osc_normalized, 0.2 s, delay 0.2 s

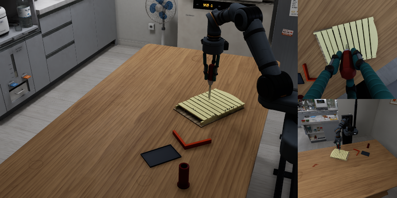R 525 -315 182, 0 -2 -100, -4 -100 2, 32. Base. Camera 192 1249 945, 34 -80 -49, -92 -39 -2

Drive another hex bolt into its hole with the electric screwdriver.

[-0.215, -0.033, -0.006, 0.000, 0.000, 0.000, 0.69, 0.000, 0.000, 0.000]
